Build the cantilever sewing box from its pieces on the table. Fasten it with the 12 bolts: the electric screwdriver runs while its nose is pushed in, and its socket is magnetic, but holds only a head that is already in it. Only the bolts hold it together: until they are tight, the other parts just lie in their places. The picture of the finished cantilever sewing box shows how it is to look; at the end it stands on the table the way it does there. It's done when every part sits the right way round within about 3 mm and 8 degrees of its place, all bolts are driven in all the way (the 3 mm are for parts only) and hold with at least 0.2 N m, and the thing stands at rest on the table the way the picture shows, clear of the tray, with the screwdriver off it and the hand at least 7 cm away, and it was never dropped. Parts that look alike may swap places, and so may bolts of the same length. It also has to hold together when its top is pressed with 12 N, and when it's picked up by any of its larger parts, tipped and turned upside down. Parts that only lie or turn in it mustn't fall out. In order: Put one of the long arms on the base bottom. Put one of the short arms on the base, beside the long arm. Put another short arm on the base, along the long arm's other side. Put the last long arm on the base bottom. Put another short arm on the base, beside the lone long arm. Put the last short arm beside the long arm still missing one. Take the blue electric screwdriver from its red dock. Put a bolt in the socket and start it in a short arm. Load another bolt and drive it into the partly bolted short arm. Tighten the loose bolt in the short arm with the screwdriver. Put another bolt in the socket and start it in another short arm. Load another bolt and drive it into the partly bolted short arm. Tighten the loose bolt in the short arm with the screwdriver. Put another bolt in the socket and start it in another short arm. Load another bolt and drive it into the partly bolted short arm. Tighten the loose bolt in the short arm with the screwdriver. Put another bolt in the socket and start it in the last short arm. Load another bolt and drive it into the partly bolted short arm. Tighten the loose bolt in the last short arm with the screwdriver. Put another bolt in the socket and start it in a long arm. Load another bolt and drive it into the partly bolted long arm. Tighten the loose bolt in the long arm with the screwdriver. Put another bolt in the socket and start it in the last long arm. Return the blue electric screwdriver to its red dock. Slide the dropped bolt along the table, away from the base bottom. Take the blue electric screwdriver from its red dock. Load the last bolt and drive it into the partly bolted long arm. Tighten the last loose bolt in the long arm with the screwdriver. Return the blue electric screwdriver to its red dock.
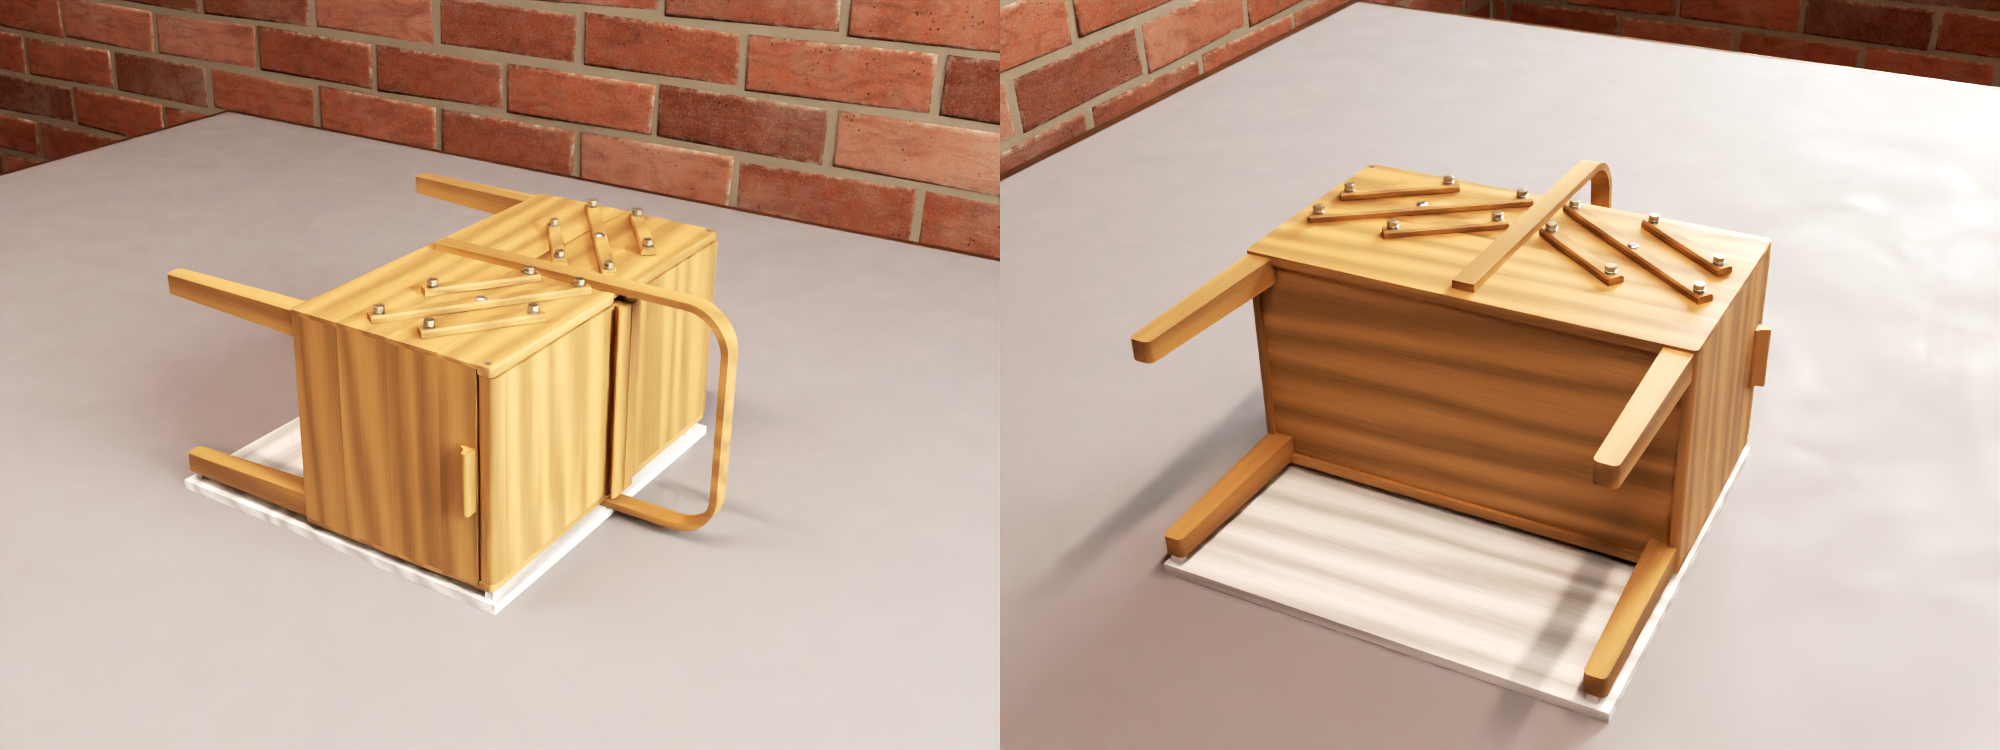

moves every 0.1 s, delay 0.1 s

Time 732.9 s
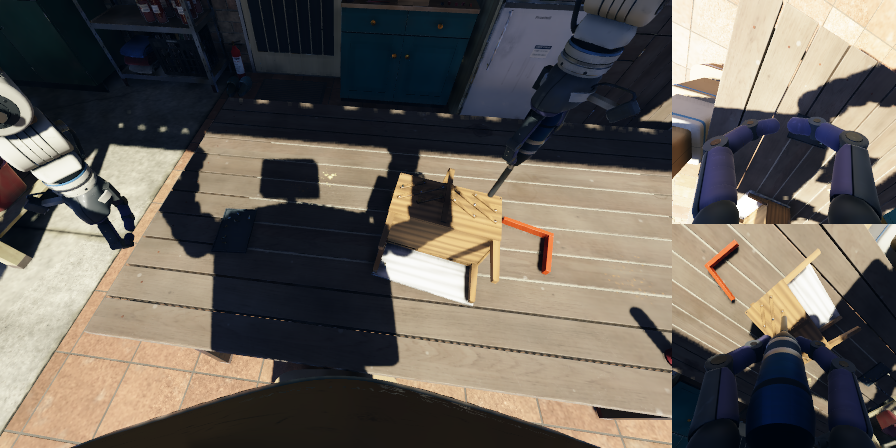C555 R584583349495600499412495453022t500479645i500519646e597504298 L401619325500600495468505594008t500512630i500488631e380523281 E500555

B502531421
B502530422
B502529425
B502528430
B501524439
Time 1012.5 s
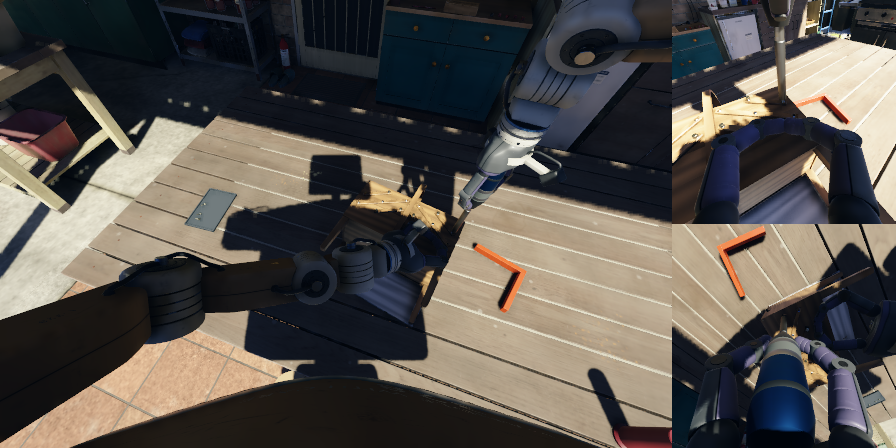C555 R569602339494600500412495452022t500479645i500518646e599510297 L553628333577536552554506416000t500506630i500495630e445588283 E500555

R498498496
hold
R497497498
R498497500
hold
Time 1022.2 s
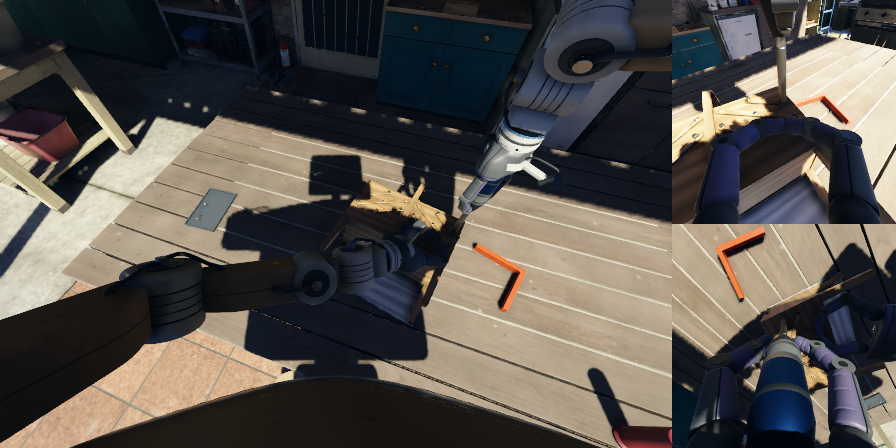C555 R569605339495600500412495452021t500480645i500518646e599511297 L553628333577536552554506416000t500506630i500495630e446588283 E500555

hold
R499499498
hold
hold
hold
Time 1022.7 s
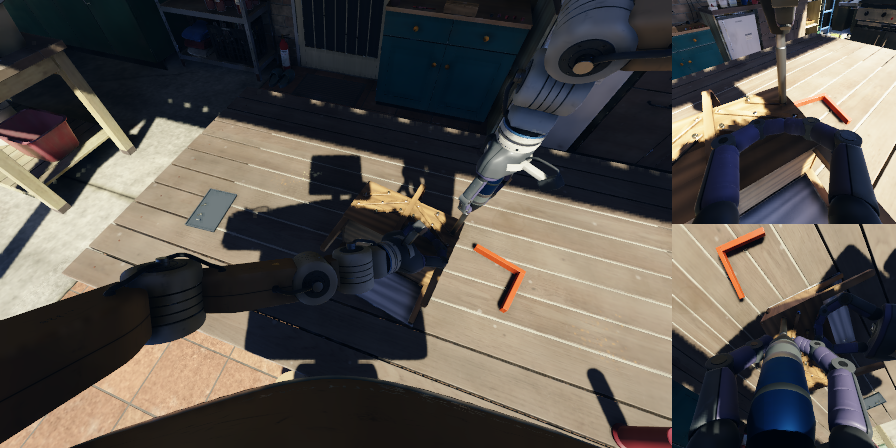C555 R569605338495600500412495452021t500480645i500518646e599511297 L553628333577536552554506416000t500506630i500495630e446588283 E500555

hold
hold
hold
hold
hold
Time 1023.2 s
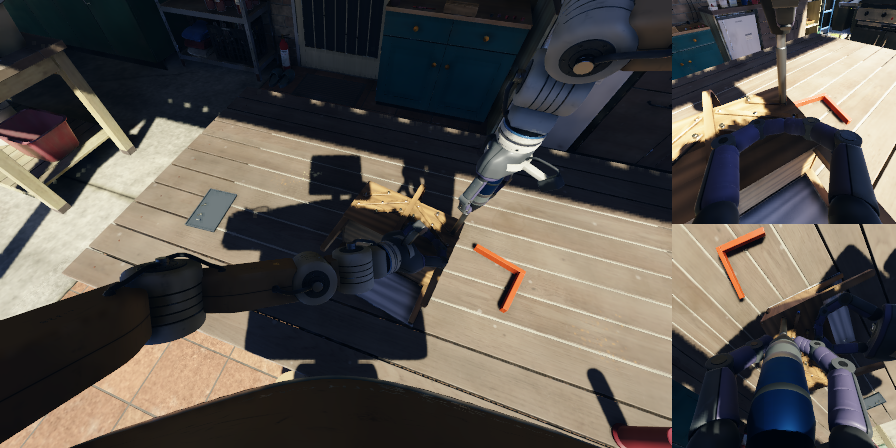C555 R569605338495600500412495452021t500480645i500518646e599511297 L553628333577536552554506416000t500506630i500495630e446588283 E500555

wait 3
R499499498t500516494i500477490
Rt500505498i500492497
Rt500499500i500501500
Rt500499500i500502500
Ri500500499
Rt500499500i500502500
Rt500495500i500506500
Rt500494500i500507501
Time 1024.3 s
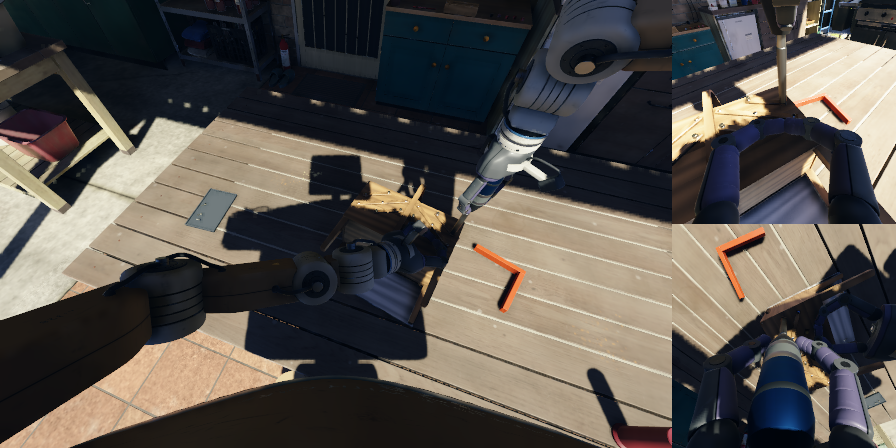C555 R569604338494600500412495452029t500476646i500522646e600510297 L553628333577536552554506416000t500506630i500495630e446588283 E500555

Rt500496500
Rt500499500i500502500
Ri500501500
R499500501503500502500
R498500502505500503500
R498499501504500502500
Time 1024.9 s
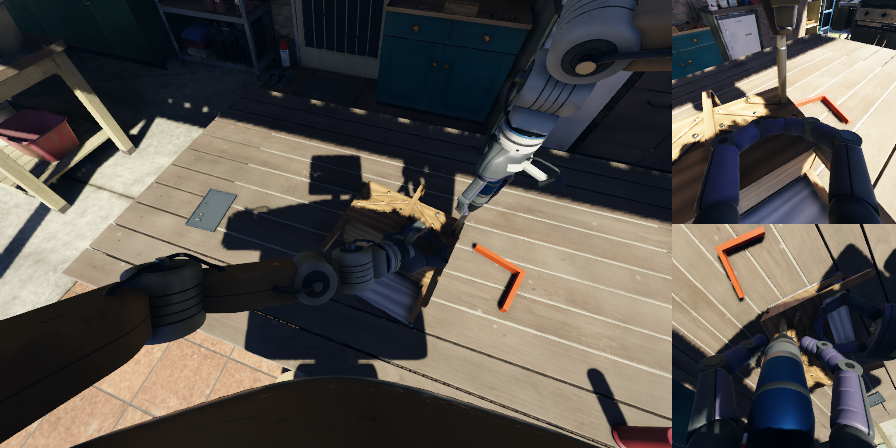C555 R569605339493600502412495452038t500472646i500527646e602511296 L553628333577536552554506416000t500506630i500495630e446588283 E500555

R498499500502500501500
hold
hold
Rt500504500i500496500
Rt500505499i500492498
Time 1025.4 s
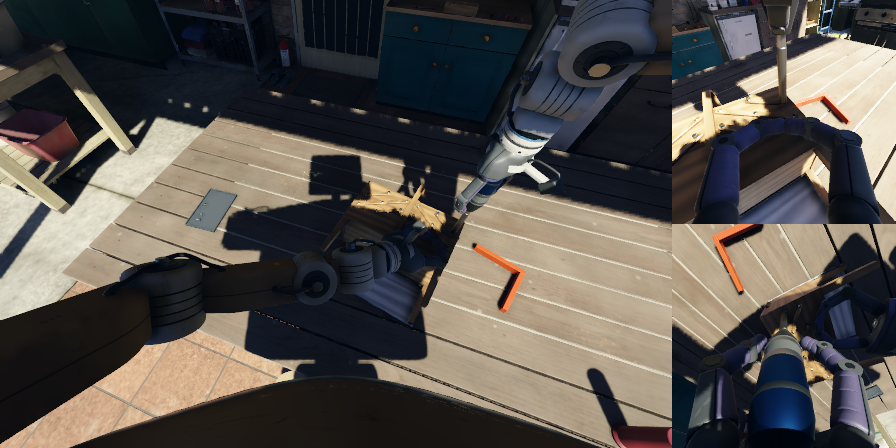C555 R569604340491600505412495452038t500472646i500527646e602511296 L553628333577536552554506416000t500506630i500495630e446588283 E500555

Rt500513496i500480494
Rt500521492i500470487
Rt500522491i500470486
hold
Rt500522492i500470486
hold
hold
Rt500521491
Ri500469485
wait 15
L494499496
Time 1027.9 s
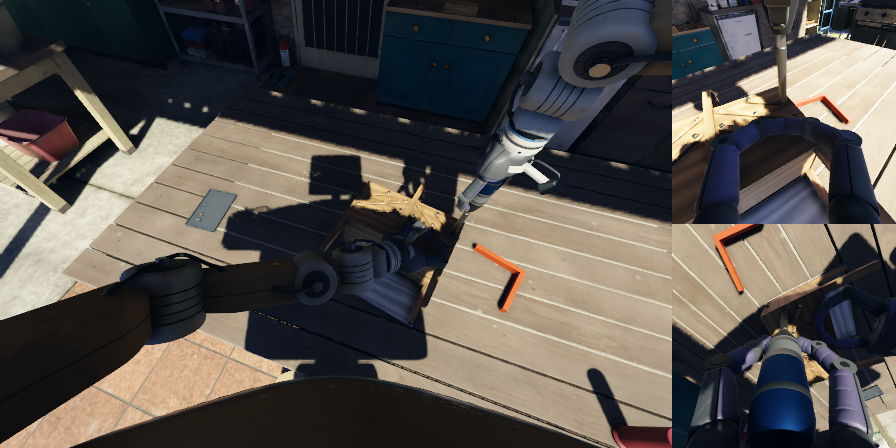C555 R569604340491599505412495452023t500479645i500519645e602511296 L553628333577536552554506416000t500506630i500495630e446588283 E500555

L489499492
L491498492
L498497495
R499495498 L505497498499501500500
R499490499 L509497502e511494504
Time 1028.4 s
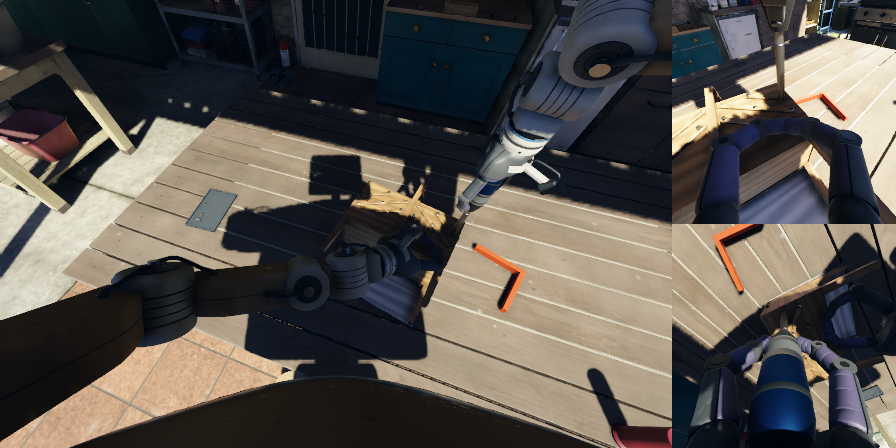C555 R569604339492600505412495452023t500479645i500519645e603511296 L552628331578537551553505416000t500506630i500495630e443589283 E500555

R497486502 L506496505
R495483505499500500500 L499497507
R491484515498500499500 L491498516
R487486525498500498500 L486499526
R485491531498500498500 L484499531
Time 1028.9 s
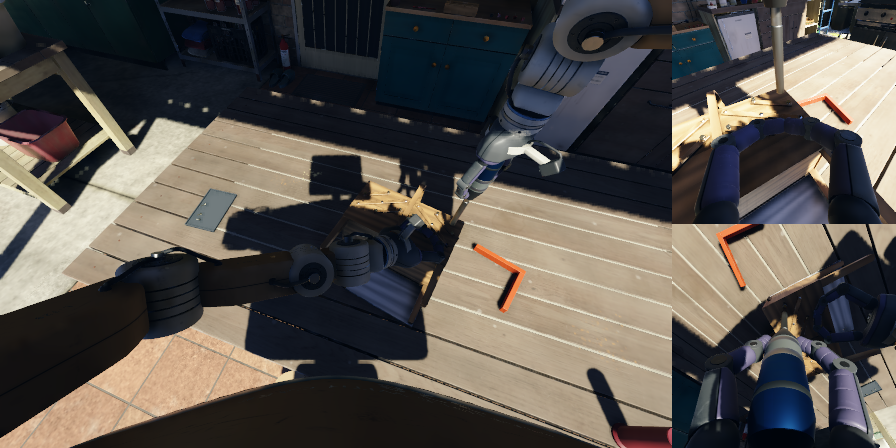C555 R566598344492600503412495452023t500479645i500519645e598508297 L551628337578537551553505415000t500506630i500495630e444587285 E500555

R486495530498500498500 L485498530e499489511
R490501518499500499500 L490498519
R494507507
R498506499 L499497499
hold
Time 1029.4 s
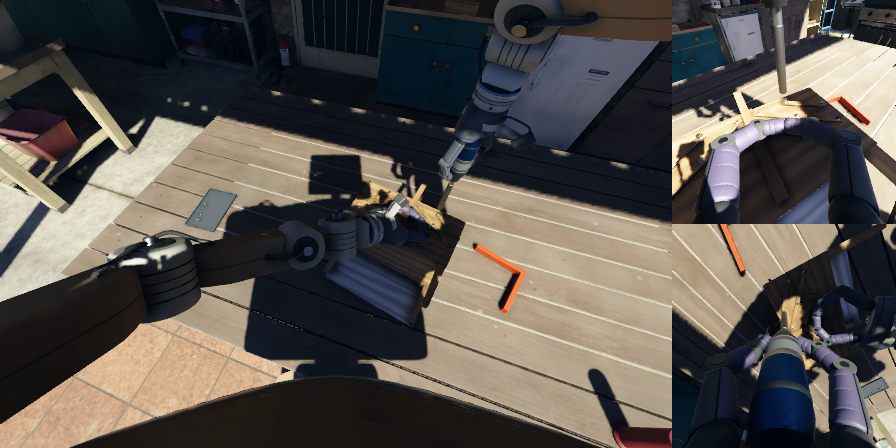C555 R562600354494600500412495452023t500479645i500519645e583512302 L547627347578537551553505415000t500506630i500495630e444583288 E500555

hold
R499497499
hold
L499498499
hold
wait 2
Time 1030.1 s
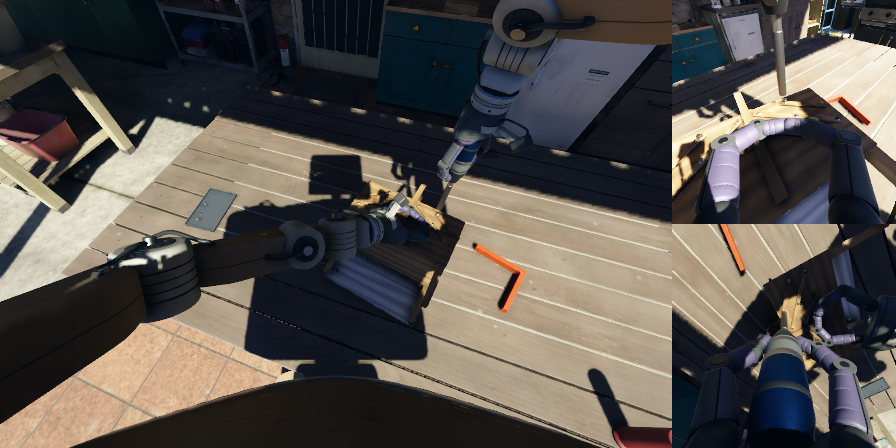C555 R562600355494600501412495452023t500479645i500519645e583512302 L547627347578537551553505415000t500506630i500495630e444583288 E500555

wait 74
R500499498
R500501498
R501502497
R501502497
R500502497
R499500498
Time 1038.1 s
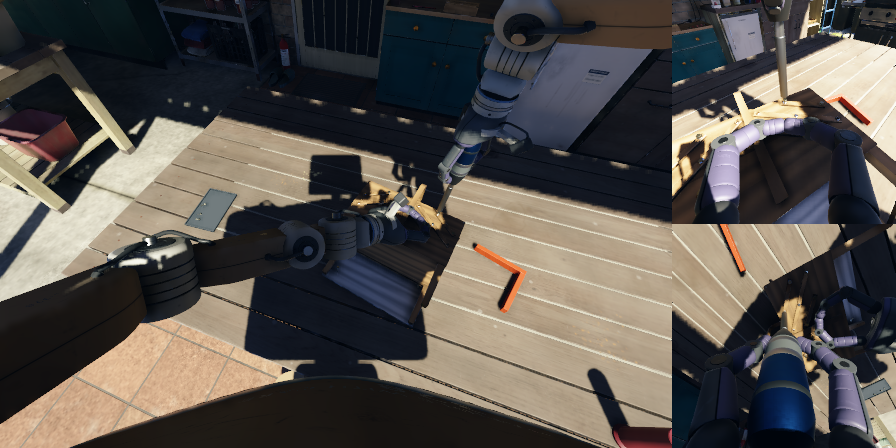C555 R563601354494600501412495452023t500479645i500519645e584513302 L547627347578537551553505415000t500506630i500495630e444583288 E500555

R499498498
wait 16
R499497498
hold
hold
hold
hold
hold
hold
hold
hold
Ri500470486
hold
hold
hold
hold
hold
hold
R499498498
R499500498
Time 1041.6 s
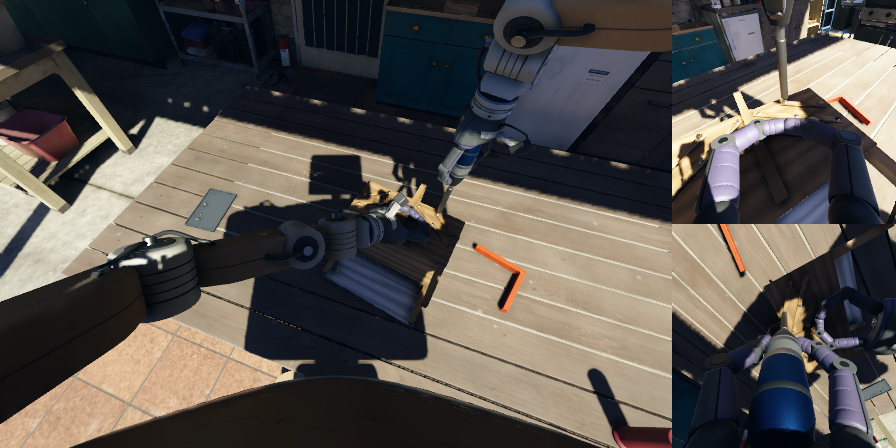C555 R563602354494600501412495452023t500479645i500519645e584513303 L547627347578537551553505415000t500506630i500495630e444583288 E500555

R498501498
R498501499
R498501499
R499501498
R500502498
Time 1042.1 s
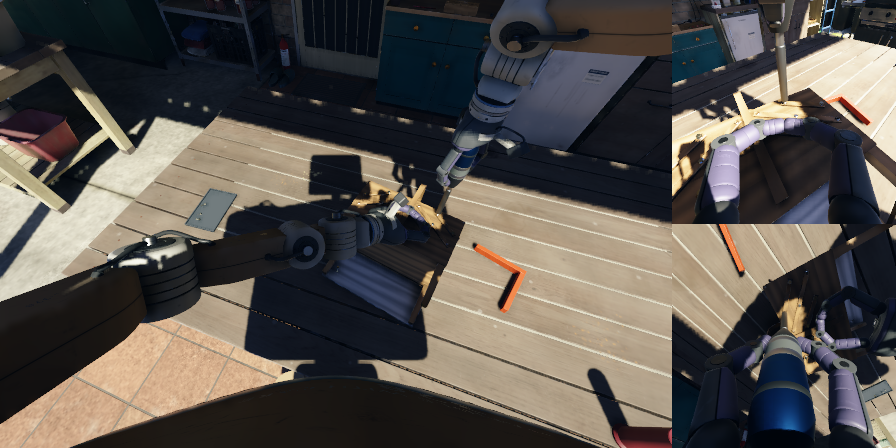C555 R562603354494600500412495452023t500479645i500519645e583514303 L547627347578537551553505415000t500506630i500495630e444583288 E500555

R500502498
hold
R499502499
R499502499
R500503498e499510503
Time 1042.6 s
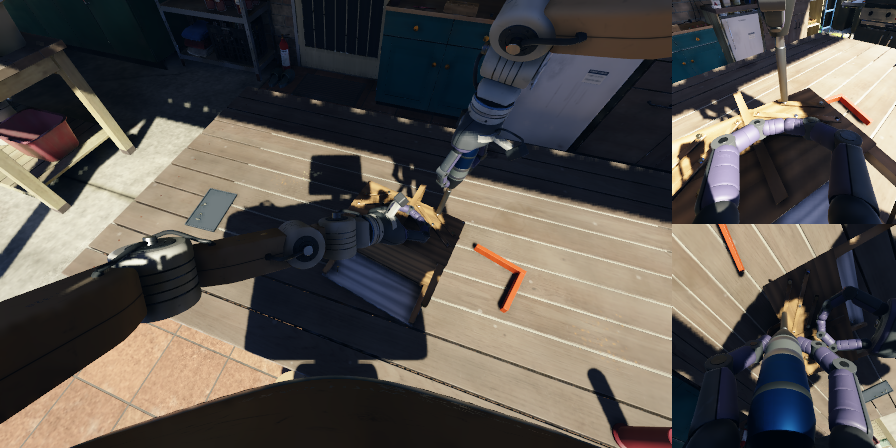C555 R562604355494600501412495452023t500479645i500519645e584515303 L547627347578537551553505415000t500506630i500495630e444583288 E500555

R500503498
hold
R500503498
hold
hold
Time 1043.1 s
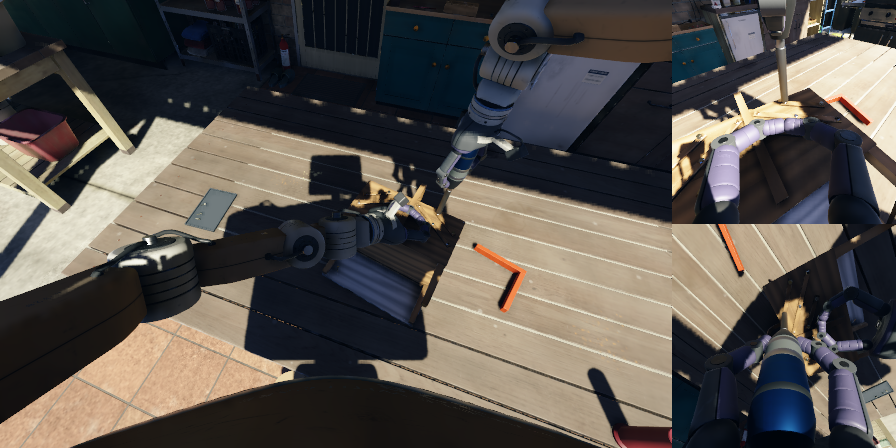C555 R563605355494600501412495452023t500480645i500519645e584516304 L547627347578537551553505415000t500506630i500495630e444583289 E500555

hold
hold
hold
hold
hold
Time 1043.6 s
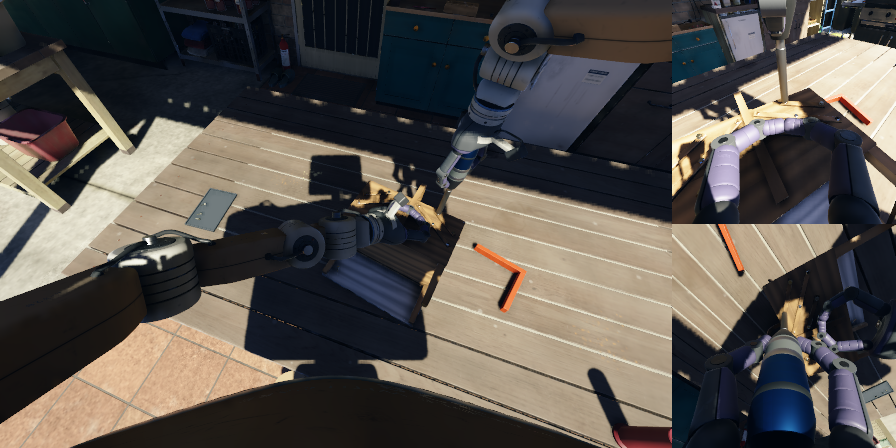C555 R563605355494600501412495452023t500480645i500519645e584516304 L547627347578537551553505415000t500506630i500495630e444583289 E500555

hold
hold
hold
hold
hold
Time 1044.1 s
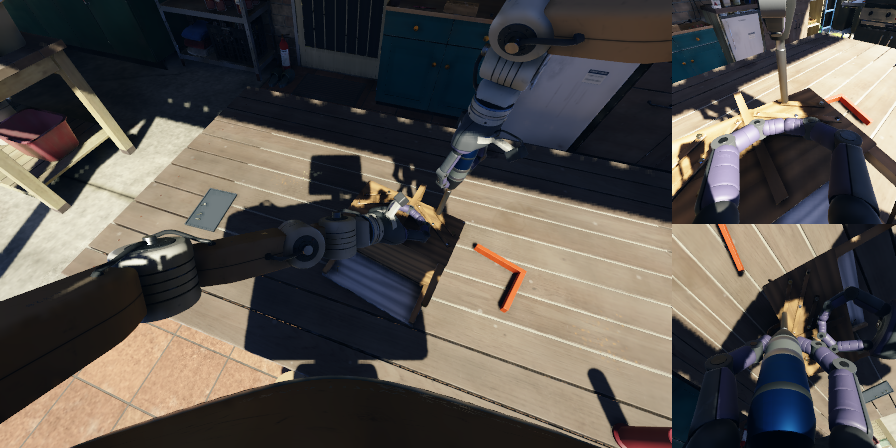C555 R563605355494600501412495452023t500480645i500519645e584516304 L547627347578537551553505415000t500506630i500495630e444583289 E500555

Ri500470485
Ri500469485
hold
R499500498
R499498498
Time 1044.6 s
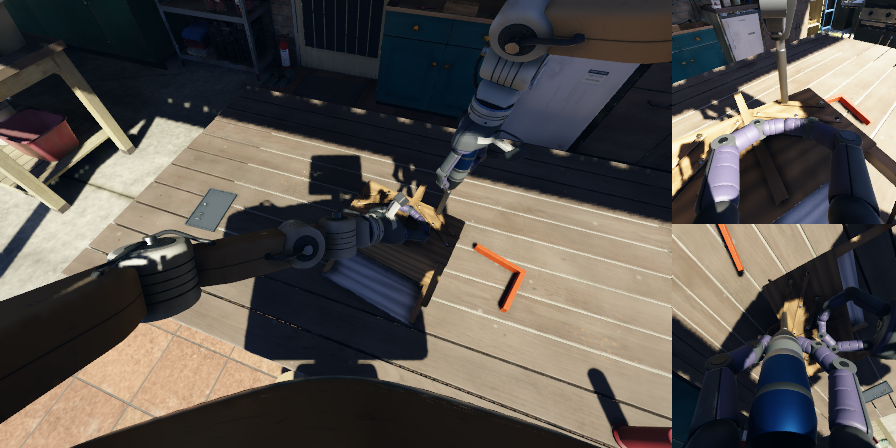C555 R563605355493600501412495452022t500480645i500519646e584516304 L547627347578537551553505415000t500506630i500495630e444583289 E500555

R499498498
R500498498
R500498498
hold
hold
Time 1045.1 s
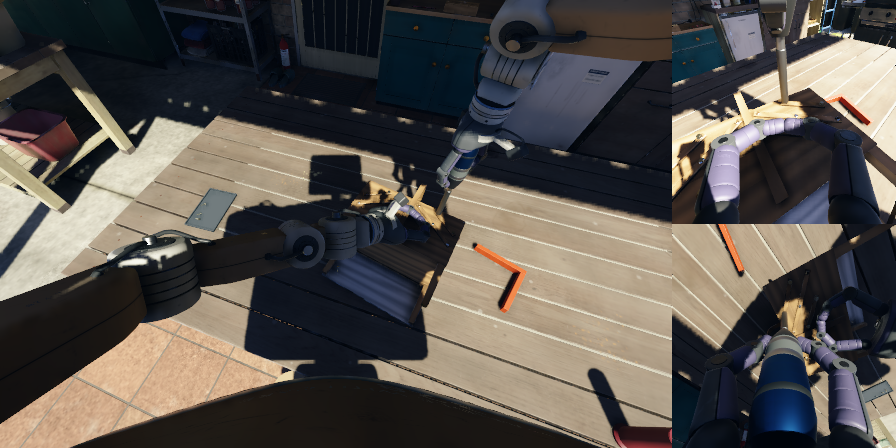C555 R563604354493600501412495452022t500480645i500519646e584516303 L547627347578537551553505415000t500506630i500495630e444583288 E500555

hold
hold
hold
hold
hold
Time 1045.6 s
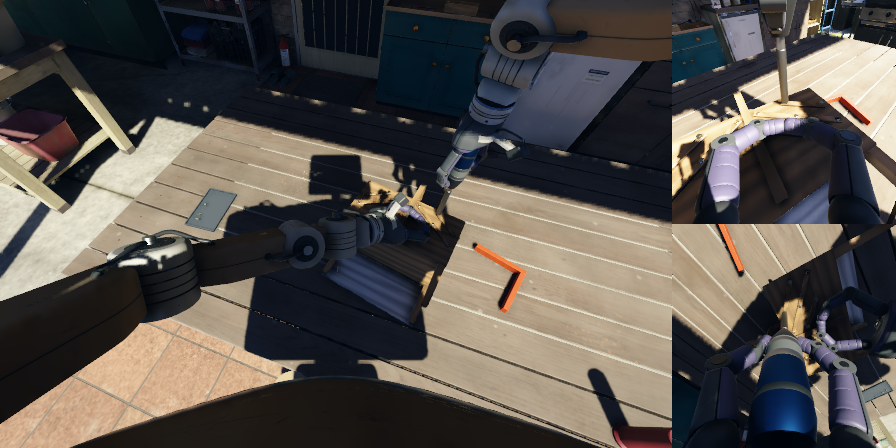C555 R563604354493600501412495452022t500480645i500519646e584516303 L547627347578537551553505415000t500506630i500495630e444583288 E500555

hold
hold
hold
hold
hold
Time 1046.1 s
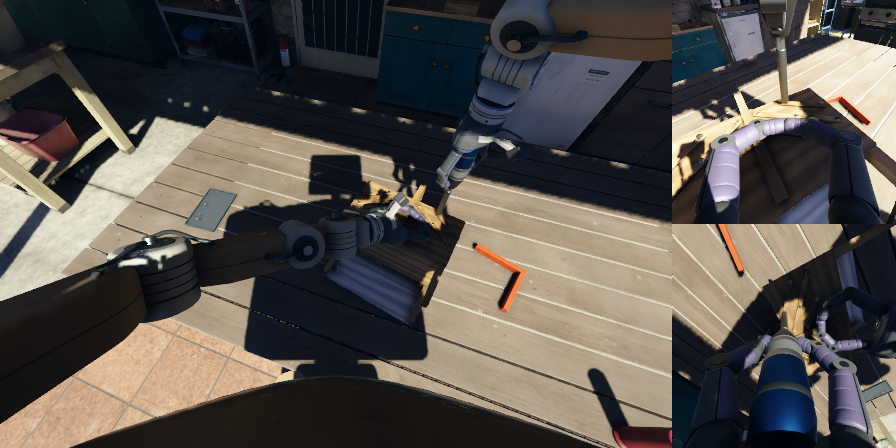C555 R563604354493600501412495452022t500480645i500519646e584516303 L547627347578537551553505415000t500506630i500495630e444583288 E500555

hold
hold
hold
hold
hold
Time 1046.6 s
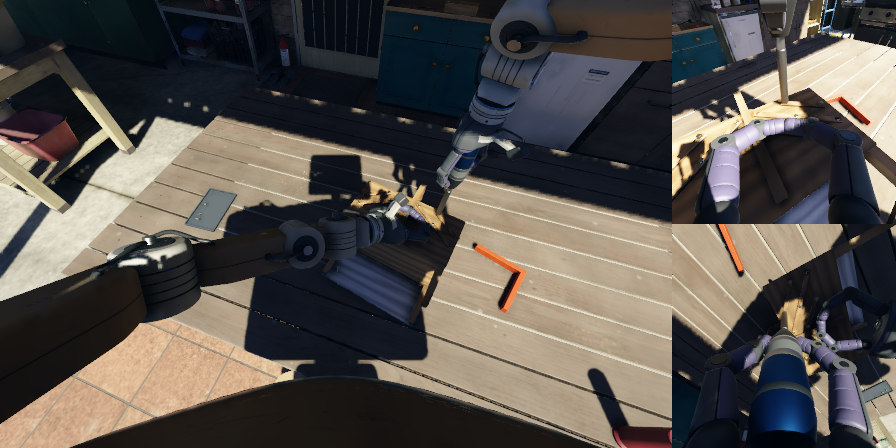C555 R563604354493600501412495452022t500480645i500519646e584516303 L547627347578537551553505415000t500506630i500495630e444583288 E500555

hold
Ri500469484
hold
hold
hold
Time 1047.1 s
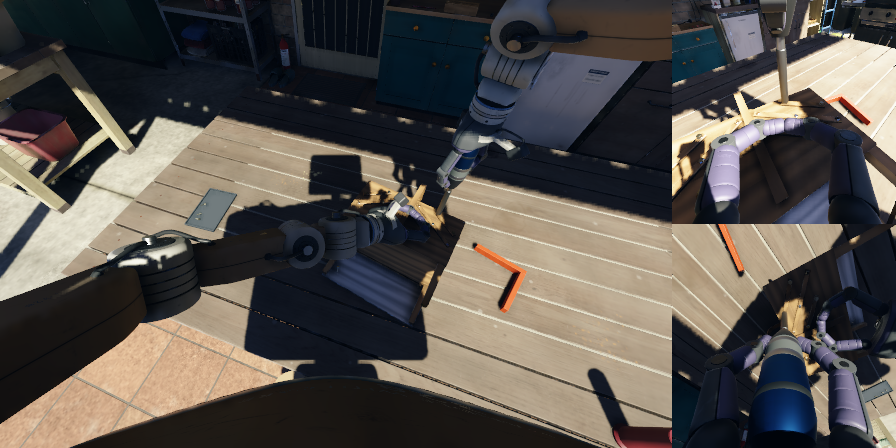C555 R563604354493600501412495452022t500480645i500519646e584516303 L547627347578537551553505415000t500506630i500495630e444583288 E500555

hold
hold
hold
hold
hold
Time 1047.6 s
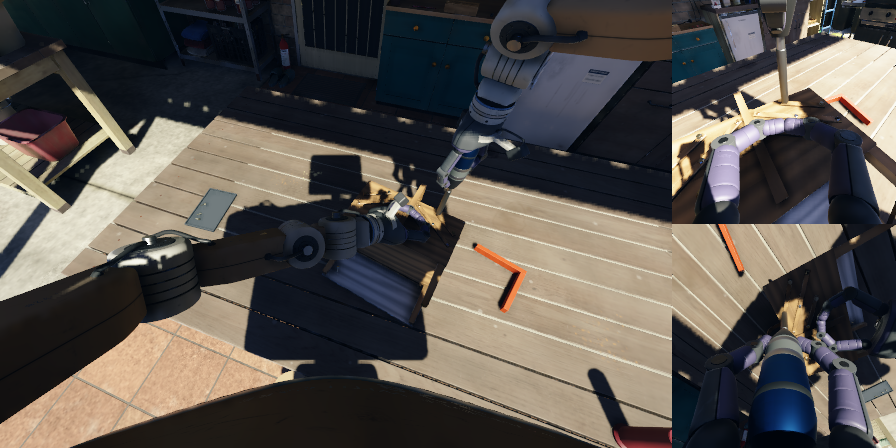C555 R563604354493600501412495452022t500480645i500519646e584516303 L547627347578537551553505415000t500506630i500495630e444583288 E500555

hold
hold
hold
hold
hold
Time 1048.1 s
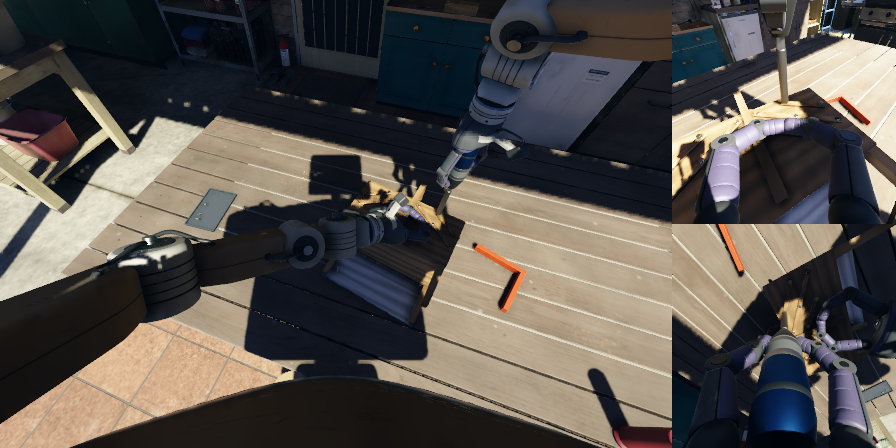C555 R563604354493600501412495452022t500480645i500519646e584516303 L547627347578537551553505415000t500506630i500495630e444583288 E500555

R499496498 L495496496
R499491498 L488492492
R498486498 L479487487502501501500
R498482497 L470482483505502503500e462496506
R498479495 L466484484512507510500
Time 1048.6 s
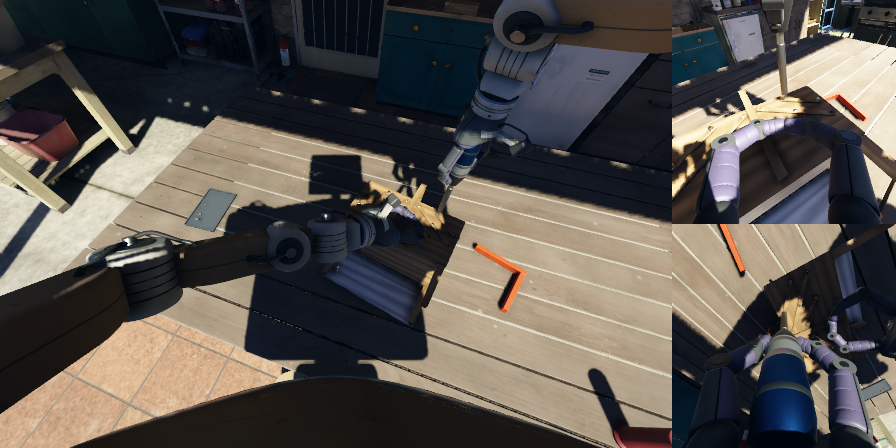C555 R562601354494600501412495452022t500480645i500519646e584514303 L541624343577537551553507415000t500506630i500495630e437584288 E500555

R499475492 L466489490521513519500
R500472491 L469494496528518525500i500504498
R500472491 L473497499529520527500
R500475492 L475498500529522527500e486464519
R500480493 L475498501529523527500i500505497
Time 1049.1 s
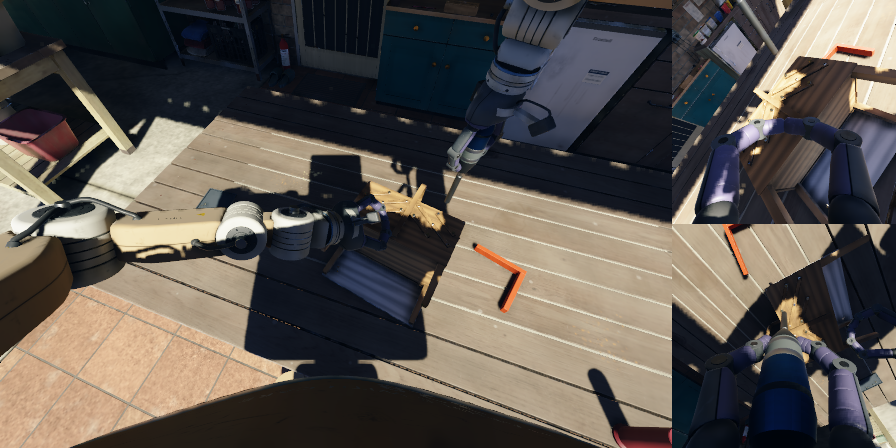C555 R563589351494600501412495452022t500480645i500519646e586507300 L526618341575545548518556419000t500506630i500495630e420574295 E500555

R500487495 L474498502528525527500i500504498
L474499502527525527500i500504497
L475499501526526526500
L476499500525527525500i500505497e497465509
L476498500524529525500i500504498
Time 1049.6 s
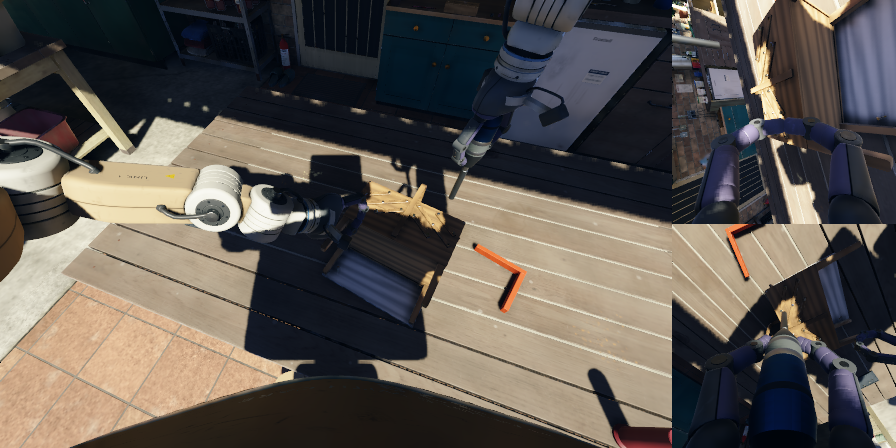C555 R563585350494600501412495452022t500480645i500519646e587504298 L515617341571558540454581463000t500506630i500495630e415556302 E500555

L477497500523529524500t500500499i500500499
L477498500523530523500t500503500i500497500
L477498500522531523500t500502500i500498500e502470504
L476498500521532523500t500503501i500496501
L476498500520533522500
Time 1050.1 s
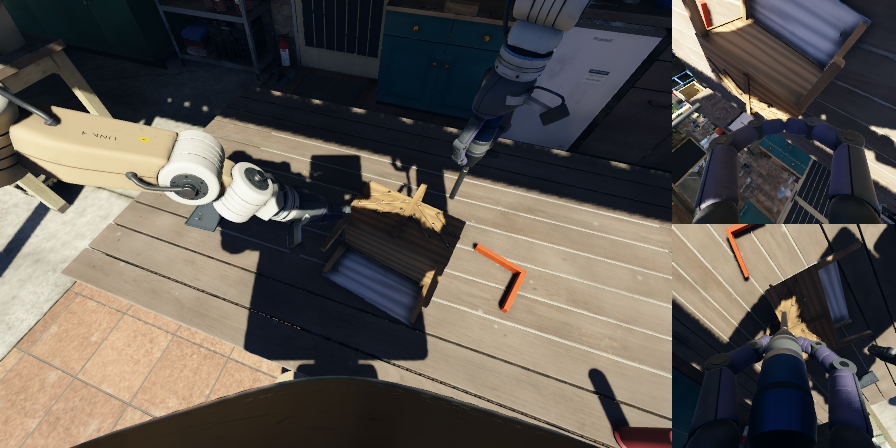C555 R563584350494600501412495452022t500480645i500519646e587503298 L505616339562572531422555530000t500508629i500493630e414538305 E500555

L476497501519534521500
L475499500519535521500t500501500e501482499
L476499500518535521500t500501500i500499500e498489499
L476499501516536520500
L476498502516538520500e498492499
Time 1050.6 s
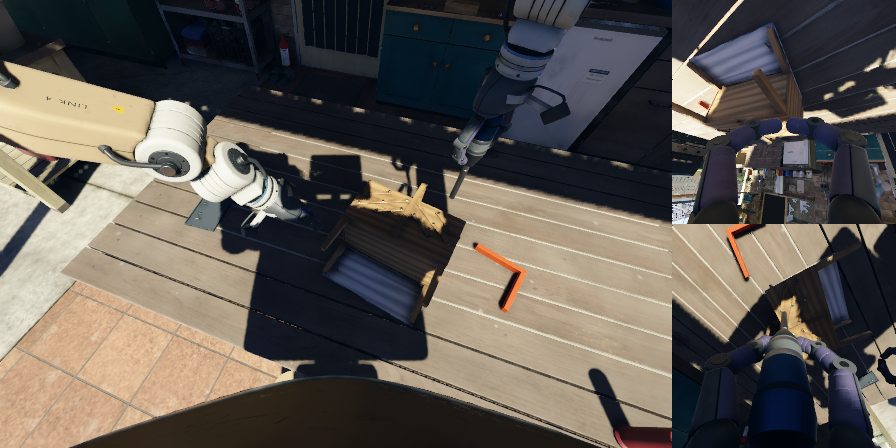C555 R563585350494600501412495452022t500480645i500519646e587505298 L490619337547585521454504588004t500510630i500490631e413528304 E500555

L477499500514538519500t500501500i500499500e497496499
L476498500514539518500
L476498500513540517500e503489499
L477498500511540517500e503493499
L477498501510540517500e502497500
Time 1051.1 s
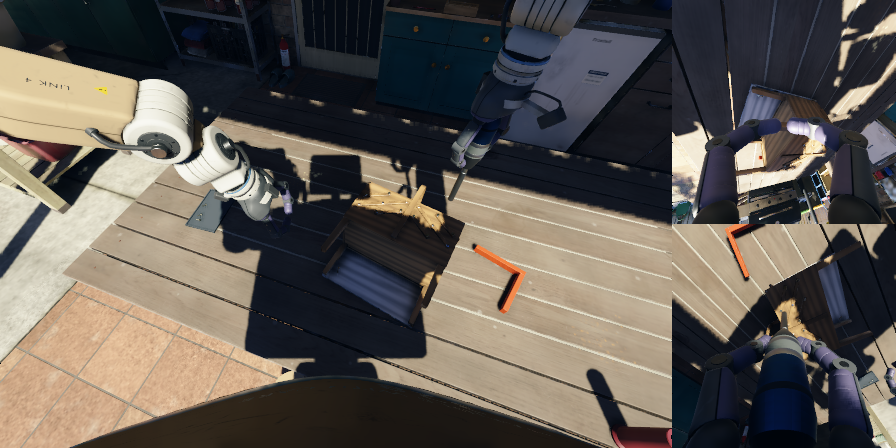C555 R563586350494600501412495452022t500480645i500519646e587504299 L477621336533593516518478596005t500511630i500489631e412524304 E500555

L477499502509541516500
L477500501508542515500e503498501
L477500500507542514500e502501500
L476499500506543513500t500501500i500499500e503500500
L475499500504543513500e504500501
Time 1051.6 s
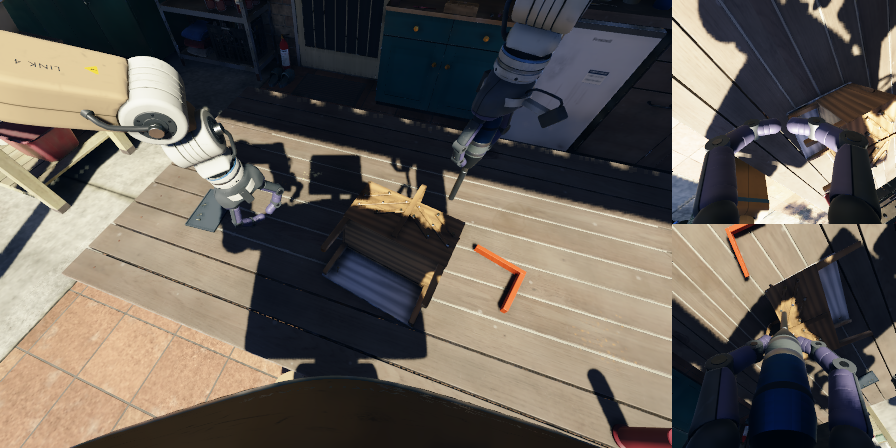C555 R563585350494600501412495452022t500480645i500519646e587504298 L460621338515598511587482545006t500512630i500489631e412521303 E500555

L476497500503544512500e503502502
L476498500502544512500e505503502
L475499500501544511500e506503502
Ri500468484 L477500499500542510500
L479499500499540508500
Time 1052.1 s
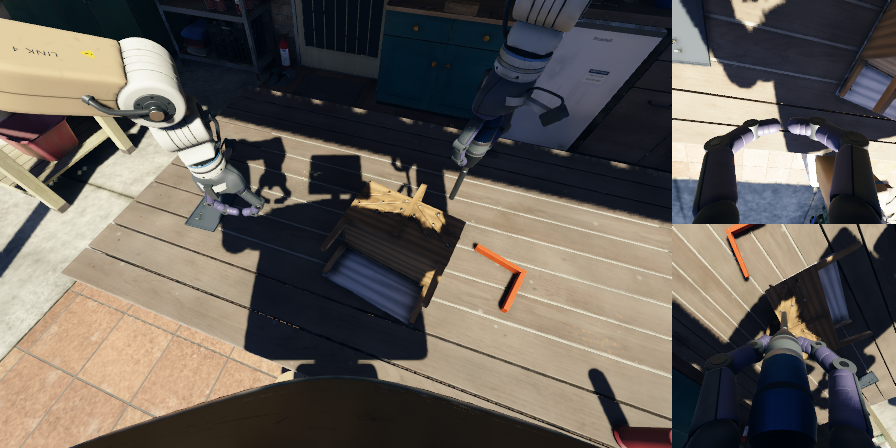C555 R563585350494600501412495452022t500480645i500519646e587504298 L445620341502600507595500469007t500512630i500489631e413521303 E500555

L483499500498533507500
L487499500498524505500
L492499499499514503500
L496498499500506501500
hold
